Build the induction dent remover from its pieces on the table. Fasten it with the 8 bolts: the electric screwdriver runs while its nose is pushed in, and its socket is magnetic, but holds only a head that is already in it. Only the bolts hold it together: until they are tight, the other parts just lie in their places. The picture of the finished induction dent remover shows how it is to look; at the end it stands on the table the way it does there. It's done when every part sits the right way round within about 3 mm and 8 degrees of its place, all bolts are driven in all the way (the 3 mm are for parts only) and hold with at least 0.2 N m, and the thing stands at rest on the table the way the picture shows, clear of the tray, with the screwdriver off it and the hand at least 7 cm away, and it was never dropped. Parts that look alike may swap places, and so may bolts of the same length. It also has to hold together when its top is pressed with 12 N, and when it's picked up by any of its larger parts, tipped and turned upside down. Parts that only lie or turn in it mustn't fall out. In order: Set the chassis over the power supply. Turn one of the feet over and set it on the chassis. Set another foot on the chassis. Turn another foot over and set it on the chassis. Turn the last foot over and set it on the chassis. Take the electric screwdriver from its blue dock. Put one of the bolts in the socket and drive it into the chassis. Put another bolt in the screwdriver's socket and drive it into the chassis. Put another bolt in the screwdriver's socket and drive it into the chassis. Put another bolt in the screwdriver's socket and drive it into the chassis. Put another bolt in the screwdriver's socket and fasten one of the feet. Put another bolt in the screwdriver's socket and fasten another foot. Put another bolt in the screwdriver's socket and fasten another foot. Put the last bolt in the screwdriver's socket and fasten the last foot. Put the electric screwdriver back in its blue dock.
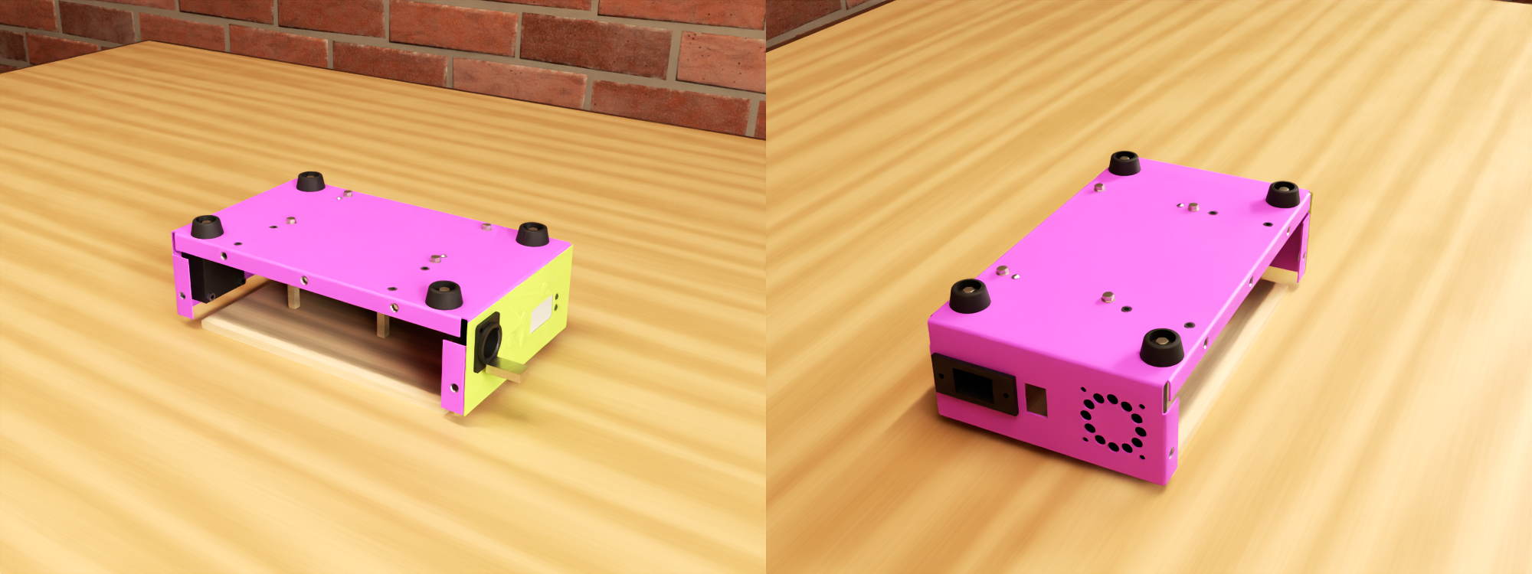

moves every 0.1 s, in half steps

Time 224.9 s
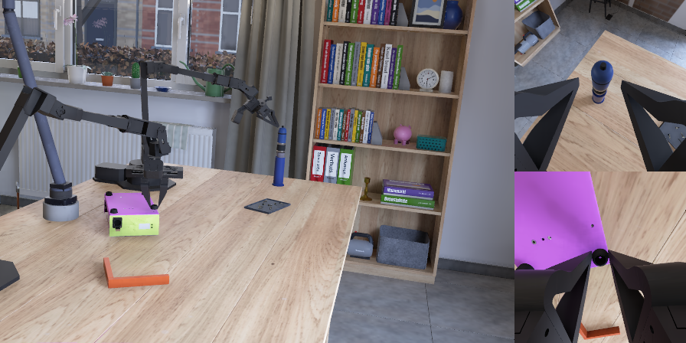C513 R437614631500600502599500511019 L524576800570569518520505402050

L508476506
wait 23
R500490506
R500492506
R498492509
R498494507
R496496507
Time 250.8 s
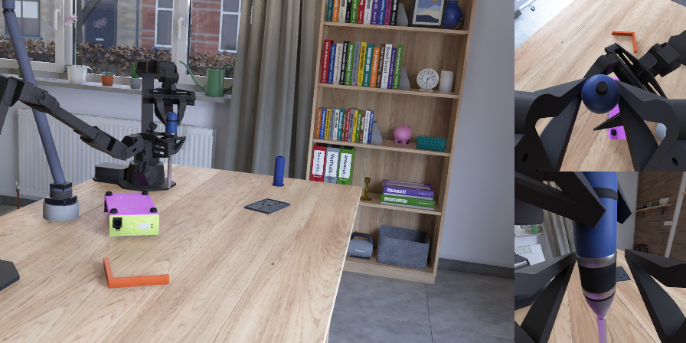C513 R448571666561492579579502439058 L443561655522570432403506475033

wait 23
R506472499505502497460
R506472499505502497460
R506472499505502497460
R504472499505500495460
R504472499505500495460
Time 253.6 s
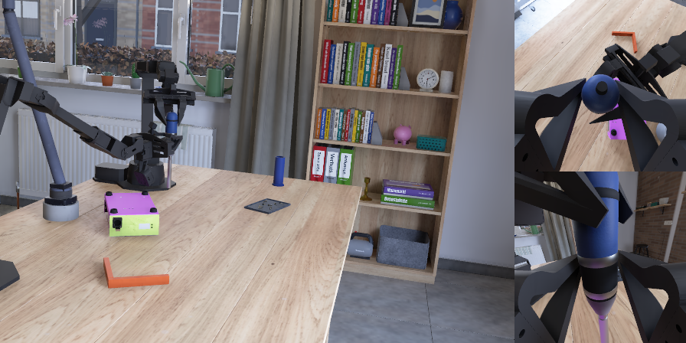C513 R448571666561492579580502439034 L443561655522570432403506475033

hold
hold
hold
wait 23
L497462503489502499519
hold
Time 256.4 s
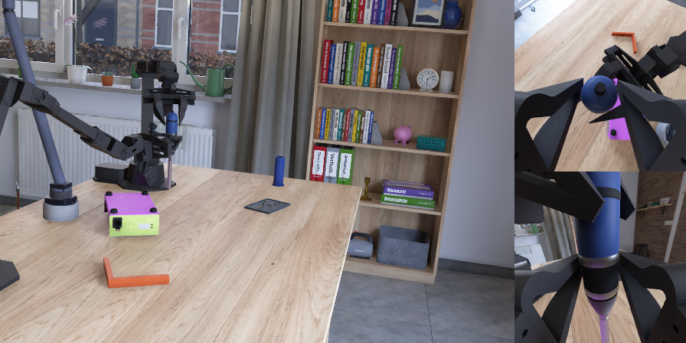C513 R448571666560492579580502439034 L443560655522570431403506475044

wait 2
R503466497
R503462497 L501470504493500498500
R503458497 L501474504
R501452498509502494500 L501478506495500497500
R501448498 L500476508
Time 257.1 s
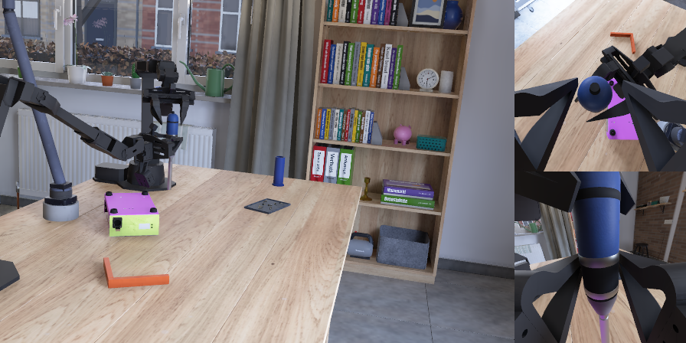C513 R448572666561493579579502439034 L443560655521569431403505476052

R501446498510500491500 L499466513
L497450521493498496500
L497432536
L494418549
L489412556491498498500
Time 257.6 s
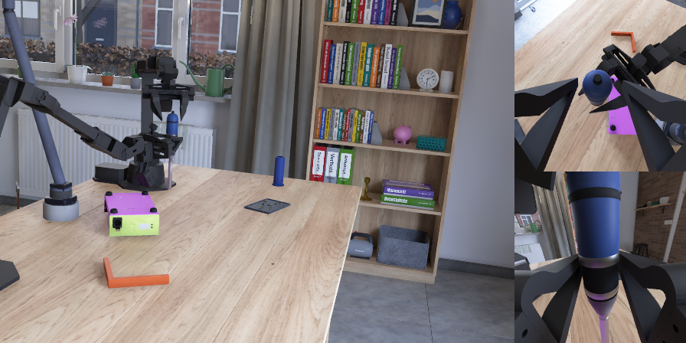C513 R448572666561493579579501439034 L442557659522570432403506475052

L489412556
L491422548
L492438535
L497452521
hold
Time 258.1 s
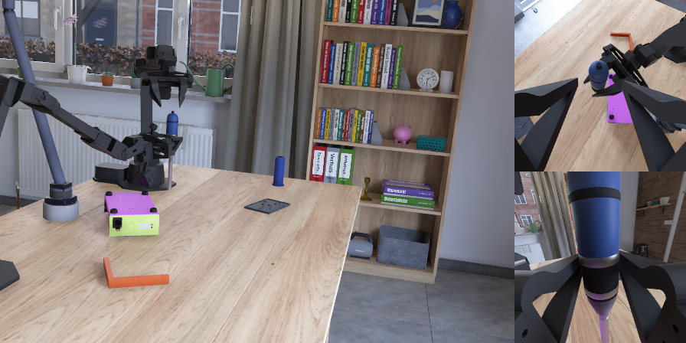C513 R448572666561493579580501439034 L440549667522570432403506475052

hold
hold
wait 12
L502470508493498498489
L510480516496496499500
L521494526500494498477
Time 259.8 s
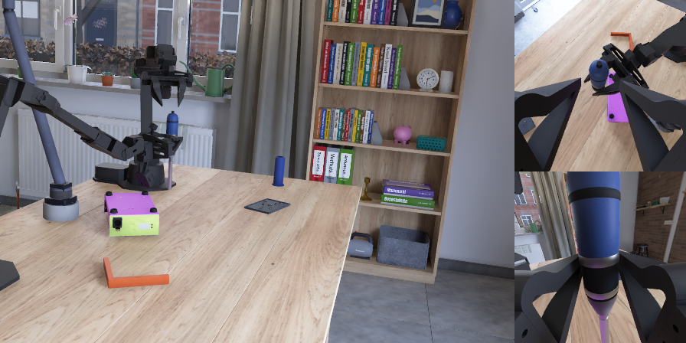C513 R448571666561493579580501439034 L440548668522570432403506475042

L536510538506488500500
L553530549513484501481
L574552558519478503500
R500444494 L592566562524474506494
R497434486 L605574565527472508500
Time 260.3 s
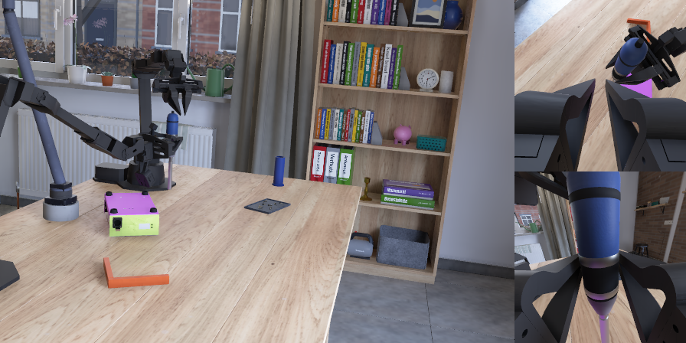C513 R448571666561493579580501439034 L450557676527577442407507465012

R490420476 L612578561530470511500
R482400459510502491500 L617576557528470512500
R471378443 L620574552526470512500
R461362427510504491500 L621570554521470511500
R453362417 L619566557519470512500
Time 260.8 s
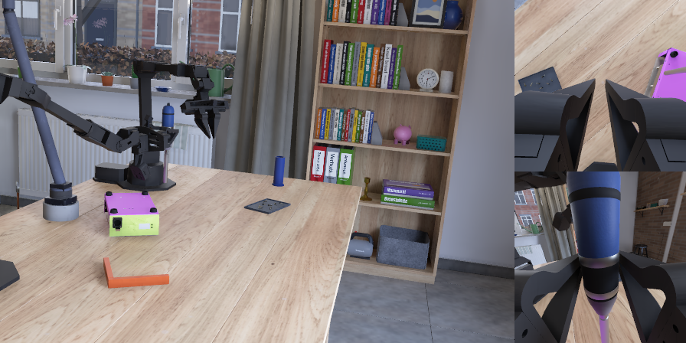C513 R445564660561493579579502439034 L472574687528589465415507448012

R450370416 L615566564520470514500
R452386423 L611566571520472516500
R462408437 L606564579520472516500
R472426453509502494500 L607562581518472516500
L609560580516472517500
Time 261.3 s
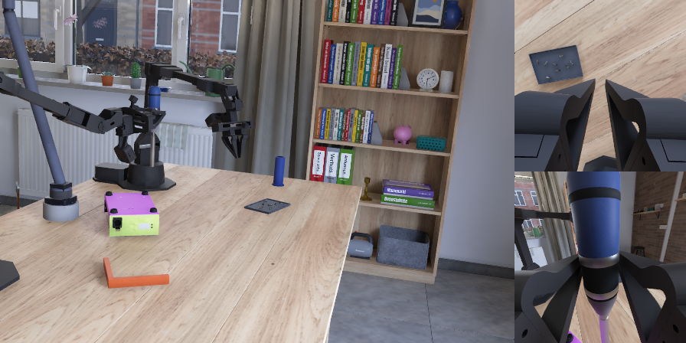C513 R437551649561492579579501438034 L493591702521597485426506433012

R490448478 L610560578515474517500
L609558574513474517500
L603552567512476516500
L593544557510480514500
L578532547507484511500
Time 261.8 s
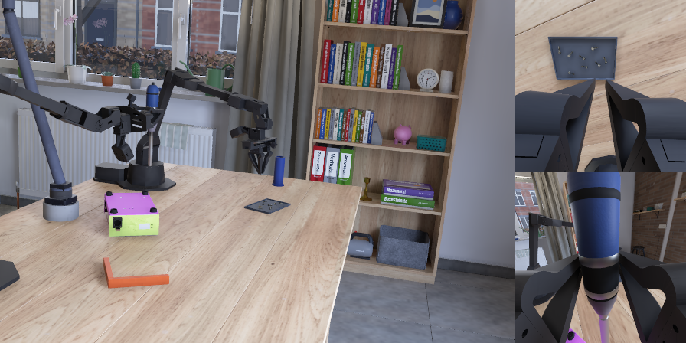C513 R437551648562493578579502438034 L512606717508600499438504422012

L560518533503490505500
L545504522500494502500
hold
L519486503
hold
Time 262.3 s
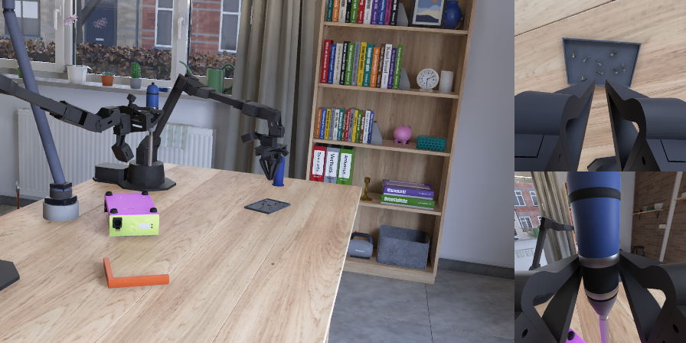C513 R437551648562493578579502438034 L519610722503600501442503419012

hold
hold
hold
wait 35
L510484498499496494503
L512486497497488495500
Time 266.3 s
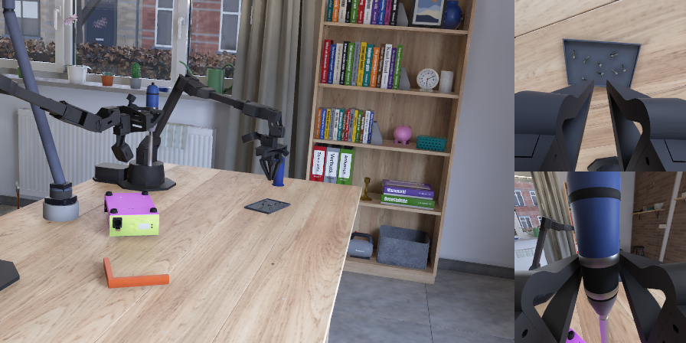C513 R437551648562493578579502438034 L519611721503600501442503419015

L513490495497476495495
L512494491497464495500
L514500488494450493500
L515504486494438493500
L517510484494428493500
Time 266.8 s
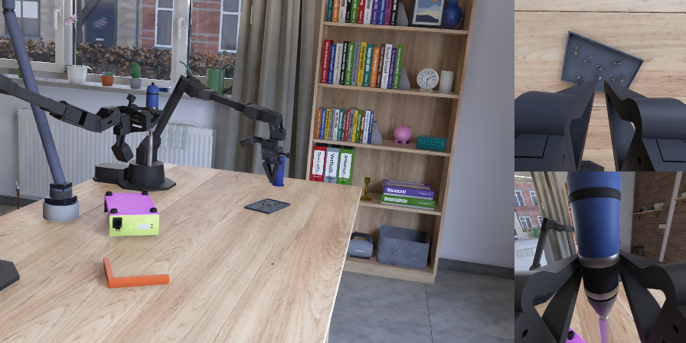C513 R437551647562493578579502438034 L520613721504600501471502404009

L515516484493420496500
L513520484495420495500
L512526489495422497500
L509530494496430499500
L508530500498442499500
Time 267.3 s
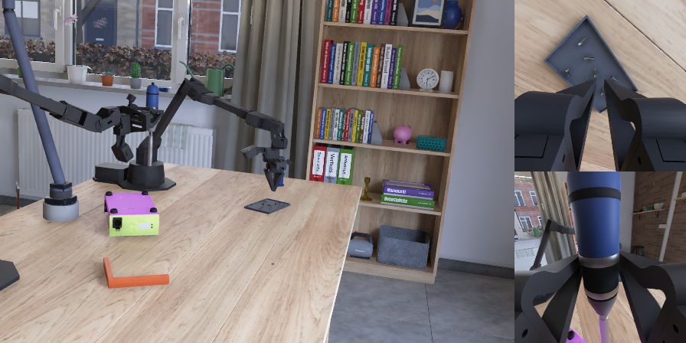C513 R437551647562493578579502438034 L522620720503600501525500403009

L508530506498458499500
L509530510498474499500
L507528513
L507522511497492497500
L504516509
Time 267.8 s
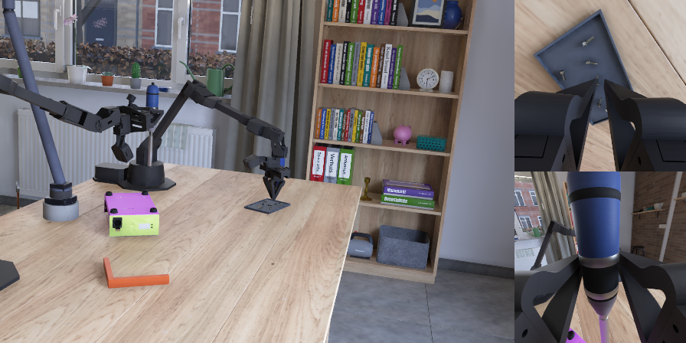C513 R437551647562493578579502438034 L522628721503600501539500408009

L503510505
L503504503500498498500
hold
hold
hold
hold
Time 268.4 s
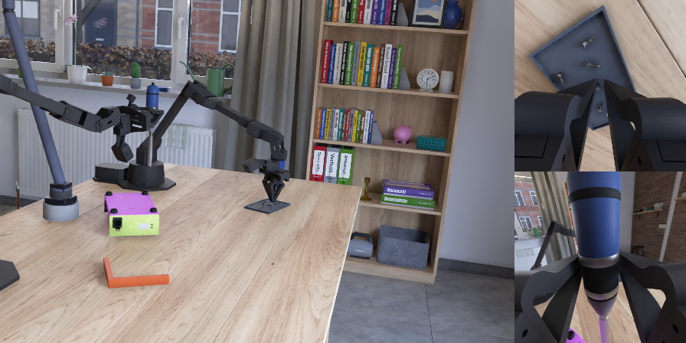C513 R437551647562493578579502438034 L522630721502600501539500408009

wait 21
L506492500
L507496502
L507502504
L506504507
L506504507
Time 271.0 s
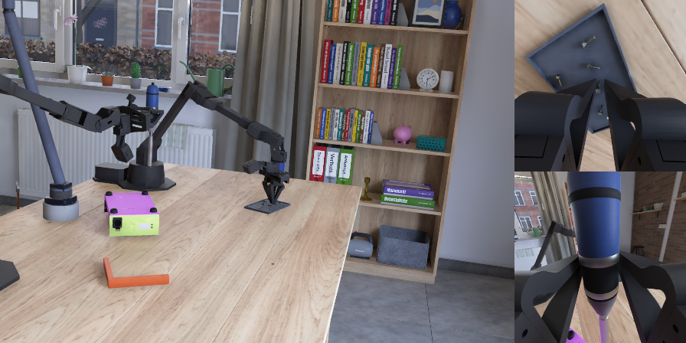C513 R437551647562493578579502438034 L522632722502600501540500408009

L506502507
L507500504
L507500504
hold
hold
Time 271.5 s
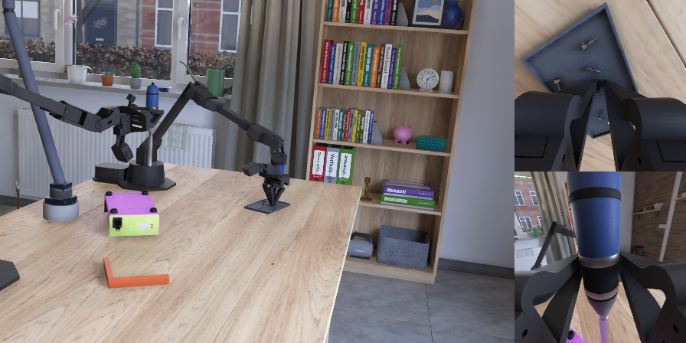C513 R437551647562493578579502438034 L522633722503600501540500408009

hold
hold
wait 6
L505492503500500498491
hold
hold
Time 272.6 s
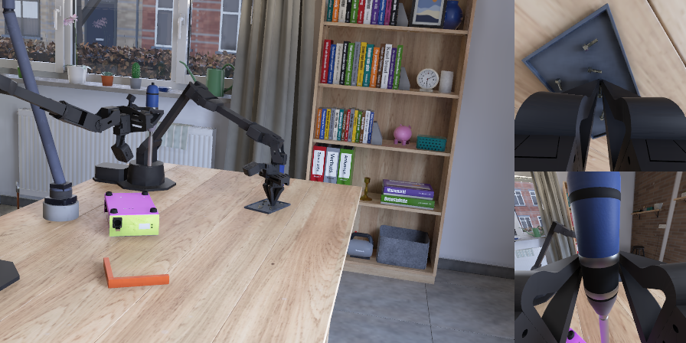C513 R437551647562493578579502438034 L522633722502600501540500408002

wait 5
L508486500499500496500
L514466499496500493500
L517446496496500491500
L519432495
L519420495495500489500
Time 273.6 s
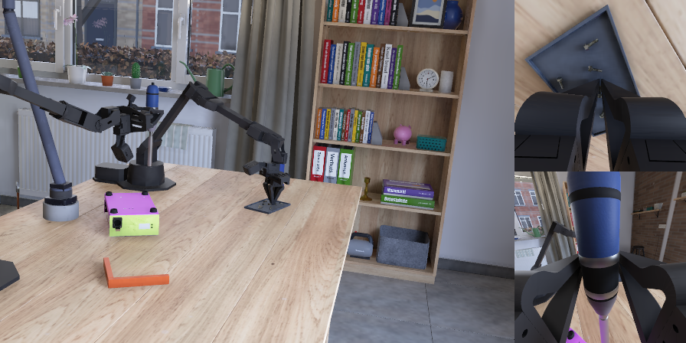C513 R437551647562493578579502438034 L522632722502600501540501408002

L519420495
L516428496
L516440496
hold
hold
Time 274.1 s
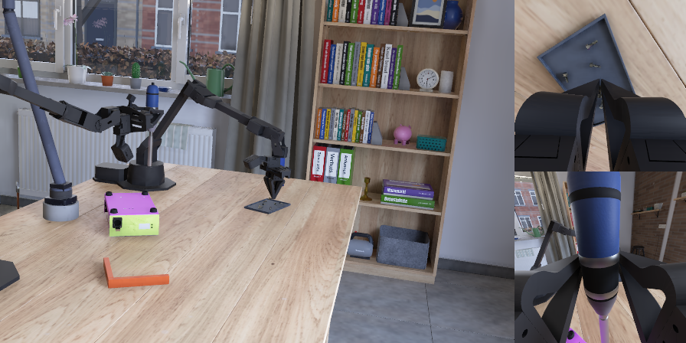C513 R437551647562493578579502438034 L522627722503600501540500408002

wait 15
L506458490494500493500
L495462481493500498500
L480458468488500503500
L465454451485502508500
L444446432479502514500
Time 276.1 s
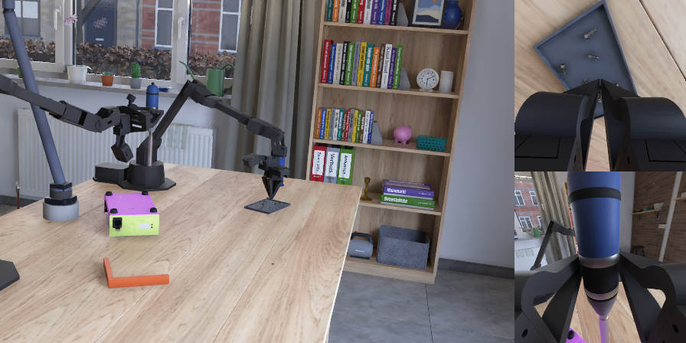C513 R437551647562493578579502438034 L520626720498600498541499409002

L425442414474504519500
L407440401469504524500
L396438396466504529500
L389440394463504534500
L385440395464504536500
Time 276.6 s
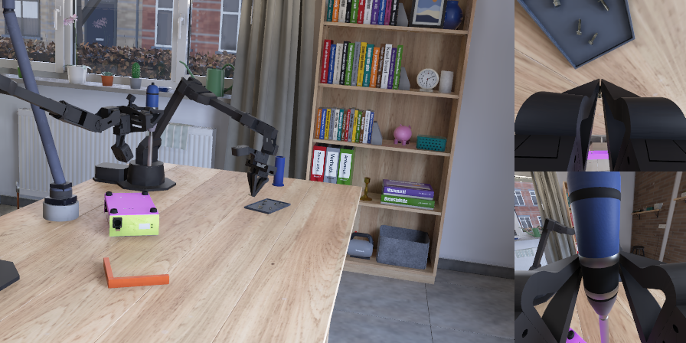C513 R437551647562493578579502438034 L502621703478596481541491409002

L383444395462504536500
L381446396462502538500
L380446398462502538500
L378440400463500540500
L379430404461500543500
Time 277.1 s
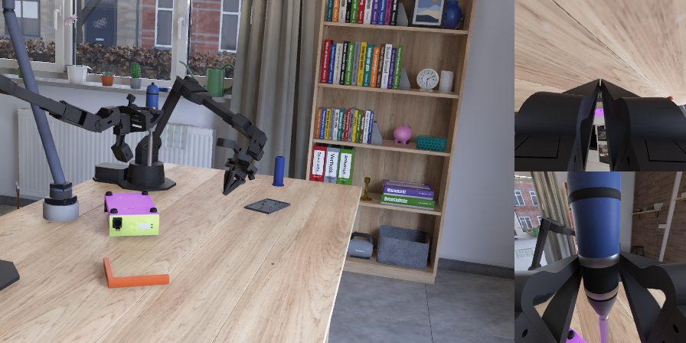C513 R437551647562493578579502438034 L479616683452579461544484412002

L380422406462498545500
L381418410462498547500
L381416412463496550500
L383424418466492556500
L390436422470490561500
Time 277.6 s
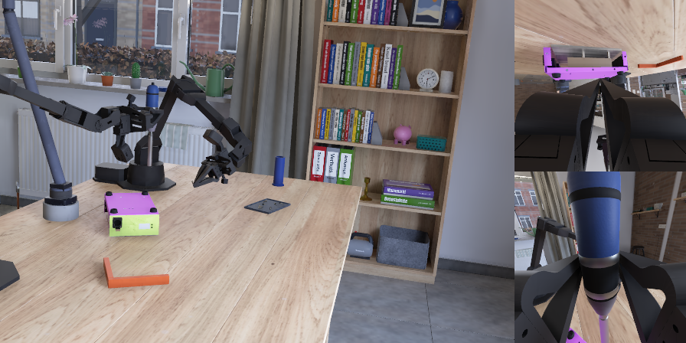C513 R437551647562493578579502438034 L456607666431548446553482417002

L405448433476488560500
L420462446481488554500
L441474461488488544500
L458482473492490533500
L475486483495494522500
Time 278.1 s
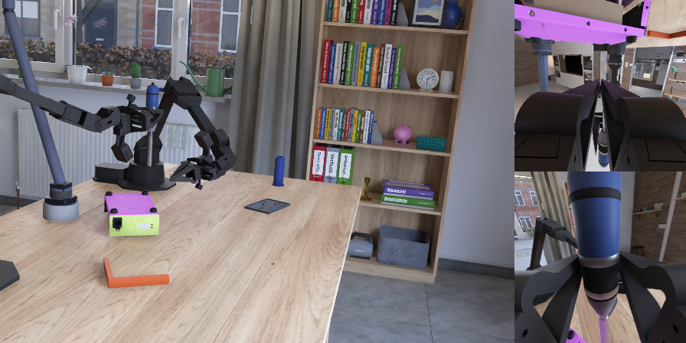C513 R437551647562493578579502438034 L441601656425517436563492423002

hold
hold
hold
hold
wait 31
R501452496 L498486499
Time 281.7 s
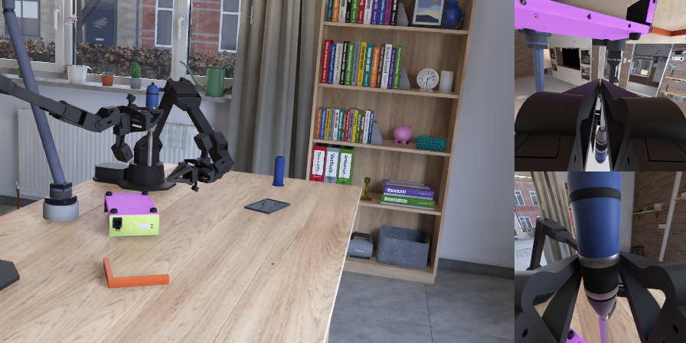C513 R437551647562493578578502438034 L440601655425513435565495424002

R512454507509500494500 L500484498496500499500
R528454520 L501482498
R544456534 L504478499495500497500
R554460542
R558462550509502494500
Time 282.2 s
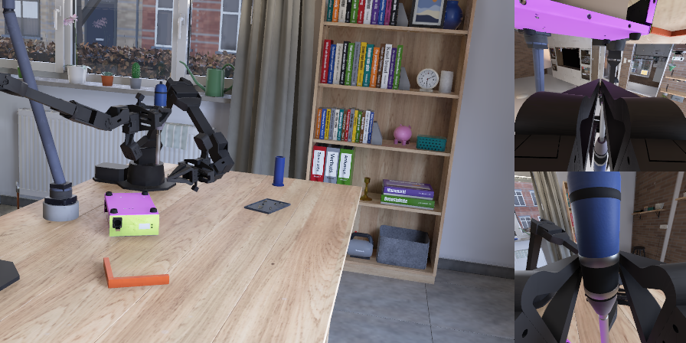C513 R442550653562493578579502438034 L440601655425513435565495424002

R549466550
R536472547507500494500
R519480536
R506490523
R495494514
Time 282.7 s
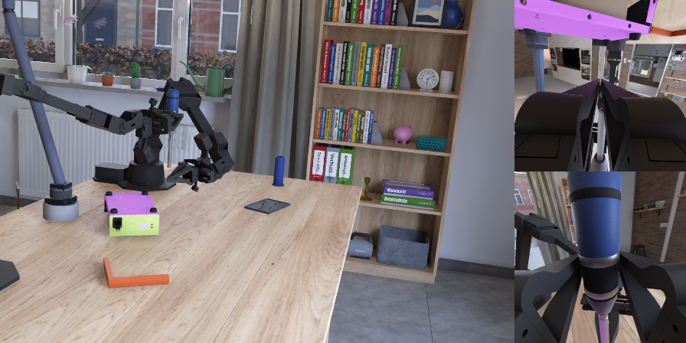C513 R449555660562493578578502438034 L440601655425513435565495424002

R490488509
R489484505
R490484500
R490478500
R492474500
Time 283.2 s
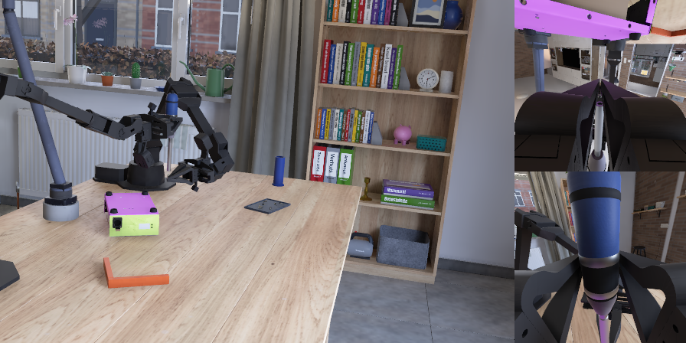C513 R448557661562492578578502438034 L440601655425513435565495424002

hold
hold
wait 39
R494468500
R491470498
R491472498
